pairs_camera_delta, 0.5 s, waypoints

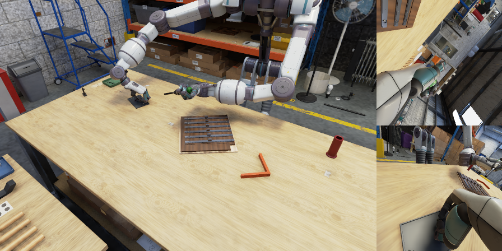R -312 -155 1622, 5 76 65, 97 12 -22, 0, tips 24 45 133, 27 72 135, 9 55 93. L -33 -229 1220, -45 -52 -72, 35 -85 39, 0, tips 85 -117 98, 32 -63 105, 7 -56 95. Base. Camera 844, -3 -80 -60

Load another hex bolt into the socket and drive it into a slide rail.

R: position x=+0 y=+1 z=+1 rotation rx=+0.0 ry=+0.0 rz=+0.1 thumb thumb_x=+0 thumb_y=+5 thumb_z=+0 index index_x=+0 index_y=-6 index_z=+0 middle middle_x=+0 middle_y=+0 middle_z=+0 | L: position x=+0 y=-1 z=-1 rotation rx=+0.2 ry=+0.0 rz=+0.0 thumb thumb_x=-2 thumb_y=-1 thumb_z=+0 index index_x=+0 index_y=+0 index_z=-3 middle middle_x=+0 middle_y=-1 middle_z=-3 | base forward=+0 left=+0 turn_left=+0.0
